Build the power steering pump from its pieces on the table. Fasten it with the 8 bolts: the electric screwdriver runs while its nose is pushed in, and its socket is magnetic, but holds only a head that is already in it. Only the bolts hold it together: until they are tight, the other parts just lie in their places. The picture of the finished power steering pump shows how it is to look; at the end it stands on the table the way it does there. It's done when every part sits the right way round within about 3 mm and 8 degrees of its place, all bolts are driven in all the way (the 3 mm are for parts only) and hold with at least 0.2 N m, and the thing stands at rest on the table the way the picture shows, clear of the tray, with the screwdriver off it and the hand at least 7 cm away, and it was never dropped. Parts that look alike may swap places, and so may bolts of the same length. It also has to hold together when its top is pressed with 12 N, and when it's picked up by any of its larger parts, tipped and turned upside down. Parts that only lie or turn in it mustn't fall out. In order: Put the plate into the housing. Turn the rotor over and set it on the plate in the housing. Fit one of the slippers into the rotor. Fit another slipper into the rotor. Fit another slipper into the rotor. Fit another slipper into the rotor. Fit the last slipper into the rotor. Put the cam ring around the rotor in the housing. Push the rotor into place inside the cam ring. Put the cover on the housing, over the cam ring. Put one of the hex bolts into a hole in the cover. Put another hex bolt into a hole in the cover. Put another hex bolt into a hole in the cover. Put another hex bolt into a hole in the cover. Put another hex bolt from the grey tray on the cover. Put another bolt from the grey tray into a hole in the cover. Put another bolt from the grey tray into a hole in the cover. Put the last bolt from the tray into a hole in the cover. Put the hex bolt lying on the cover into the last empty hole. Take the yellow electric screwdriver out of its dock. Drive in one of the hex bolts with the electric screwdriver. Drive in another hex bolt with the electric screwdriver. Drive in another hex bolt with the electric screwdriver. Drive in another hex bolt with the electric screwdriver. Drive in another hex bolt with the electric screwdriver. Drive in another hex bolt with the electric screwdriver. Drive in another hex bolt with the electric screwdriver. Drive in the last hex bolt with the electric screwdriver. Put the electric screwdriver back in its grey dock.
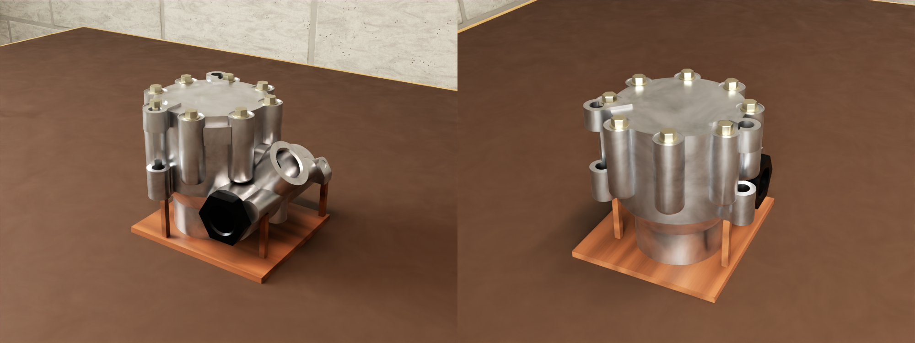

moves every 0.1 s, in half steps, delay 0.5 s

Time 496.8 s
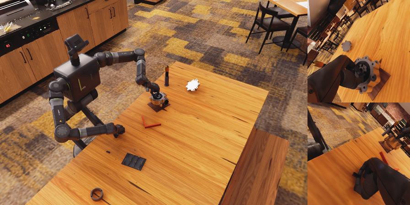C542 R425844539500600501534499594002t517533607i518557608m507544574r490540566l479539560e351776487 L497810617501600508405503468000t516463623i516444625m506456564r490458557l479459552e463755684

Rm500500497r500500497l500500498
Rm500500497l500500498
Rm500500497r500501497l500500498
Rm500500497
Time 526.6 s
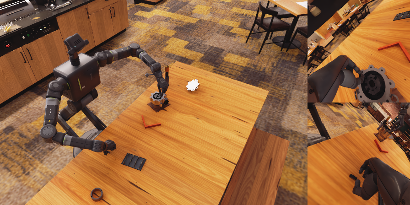C542 R414837498500600500541500591010t517529606i518565608m506543574r490540566l478539560e334769481 L510805616497600494439503579000t516465625i517444626m507455564r490458558l479459552e452752702

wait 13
Lt502491498
hold
hold
hold
Lt501491497
hold
hold
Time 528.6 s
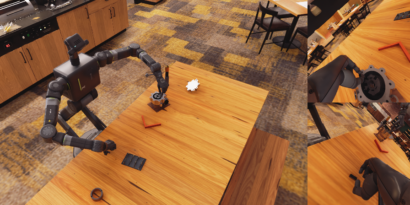C542 R414837498500600500541500591010t517529606i518565608m506543574r490540566l478539560e334769481 L510805616497600494439503579000t516465625i517444626m507455564r490458558l479459552e452752702

hold
hold
hold
hold
hold
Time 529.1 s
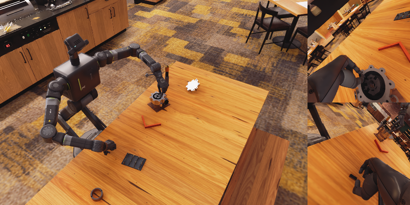C542 R414837498500600500541500591010t517529606i518565608m506543574r490540566l478539560e334769481 L510805616497600494439503579000t516465625i517444626m507455564r490458558l479459552e452752702

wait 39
L498500500502498498500
L498504500502496498500
L496508500502496498500
L496508500
L498506500
L498504500
L496502500500498500500
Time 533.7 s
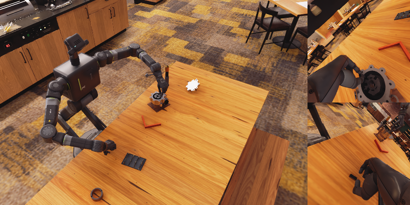C542 R414837498500600500541500591010t517529606i518565608m506543574r490540566l478539560e334769481 L510806616498600495438503578000t516465625i517444626m507455564r490458558l479459552e452752702

L496498500500496500500
L496498500502492500500
L496496500502488500500
L496498498500482500500
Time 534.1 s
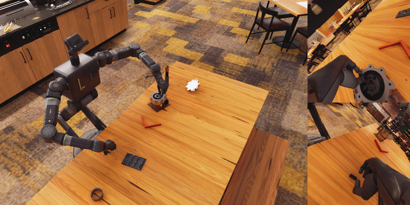C542 R414837498500600500541500591010t517529606i518565608m506543574r490540566l478539560e334769481 L510808616498600495437503578000t516465625i517444626m507455564r490458558l479459552e452752702

L498496500500476500500
L498498502500474500500
L498498502502474502500
L496498500502478502500
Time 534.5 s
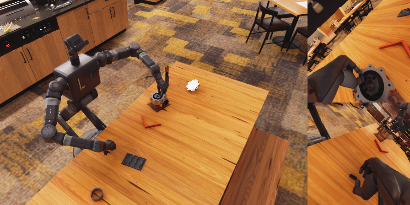C542 R414837498500600500541500591010t517529606i518565608m506543574r490540566l478539560e334769481 L509808616498600496434502575000t516465625i517444626m507455564r490458558l479459552e452752702

L496496500502478502500
L496496500500480500500
L496498500500480500500
L494498502500482500500
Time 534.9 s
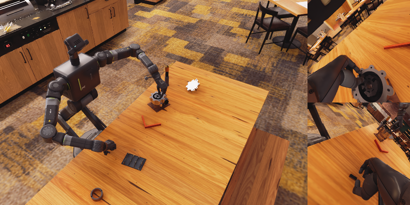C542 R414837498500600500541500591010t517529606i518565608m506543574r490540566l478539560e334769481 L509808616498600496422501563000t516465625i517444626m507455564r490458558l479459552e452753702

L494498502500484500500
L496496502500490500500
hold
hold
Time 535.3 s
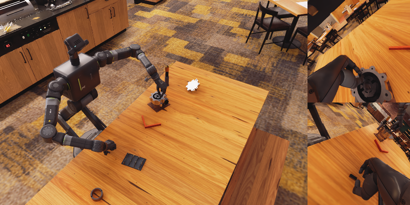C542 R414837498500600500541500591010t517529606i518565608m506543574r490540566l478539560e334769481 L509808616498600496414500551000t516465625i517444626m507455564r490458558l479459552e453753701

hold
hold
hold
hold
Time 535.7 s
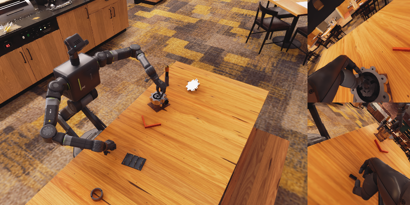C542 R414837498500600500541500591010t517529606i518565608m506543574r490540566l478539560e334769481 L508808616498600496410500544000t516465625i517444626m507455564r490458558l479459552e453753701

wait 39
L496500502502498502500
L494502504504496504500
L494504502506496506500
L494504502504498506500
L494506502504500504500
L494506504502500504500
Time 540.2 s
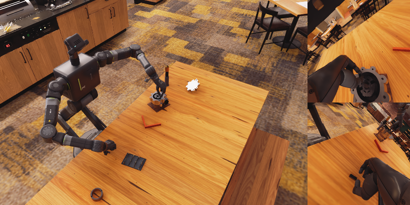C542 R414837498500600500541500591010t517529606i518565608m506543574r490540566l478539560e334769481 L508808616498600496410500544000t516465625i517444626m507455564r490458558l479459552e453753701

L494506504500500500500
L494504502498500496500
L494502502
L496500502498500498500
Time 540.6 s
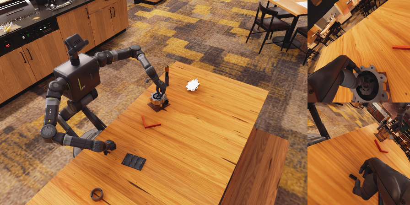C542 R414837498500600500541500591010t517529606i518565608m506543574r490540566l478539560e334769481 L508809617494600499410495542000t516465625i517444626m507455564r490458558l479459552e454754700

Lt500493498
hold
hold
hold
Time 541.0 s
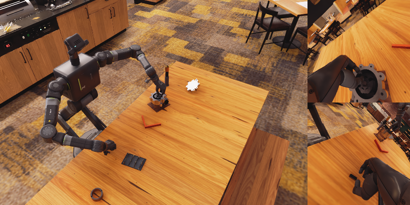C542 R414837498500600500541500591010t517529606i518565608m506543574r490540566l478539560e334769481 L507811617495600499410496542000t516463624i517446626m507455564r490458558l479459552e453754700

hold
hold
hold
hold
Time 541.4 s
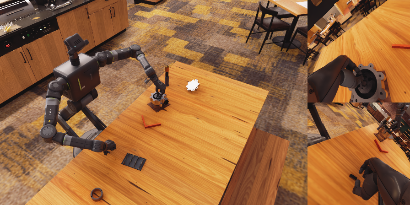C542 R414837498500600500541500591010t517529606i517565608m506543574r490540566l478539560e334769481 L507811617495600498410496542000t516462624i517447625m507455564r490458558l479459552e453754701

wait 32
Lt501494498
hold
hold
hold
hold
hold
hold
hold
hold
hold
hold
hold
hold
R498502500
R498512500
R498522500
R498524500
R498520500
R498516502
R498510500
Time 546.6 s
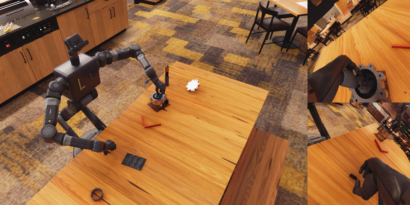C542 R414838498500600500541500591010t517529606i517565608m506543574r490540566l478539560e335770481 L507811617495600498410496542000t516462624i517447626m507455564r490458558l479459552e453754701

hold
R498500500
Rt500502500i500498500
Rt500505500i500495500
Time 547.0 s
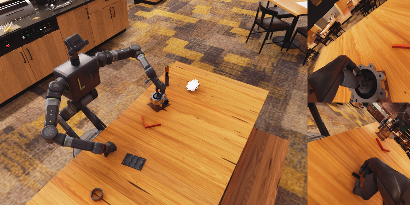C542 R414843498500600500541500591010t517529606i517565608m506543574r490540566l478539560e335772482 L507811617495600498410496542000t516462624i517447625m507455564r490458558l479459552e453754701

hold
Ri500495500
Rt500502500i500495500
Ri500495500
Rt500502500i500495500
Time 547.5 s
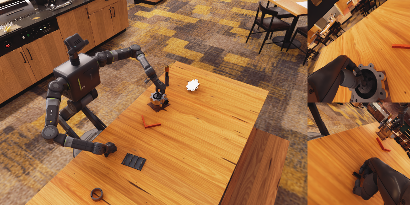C542 R414844498500600500541500591007t517531606i518563608m506543574r490540566l478539560e335772482 L507811617495600498410496542000t516462624i517447625m507455564r490458558l479459552e453754701

Rt500499500i500499500
Rt501502498i501498498m500500498r500500498l501500499
Rt501505497i501496497m500500497r500500497l501500497
Rm500500497r500500497
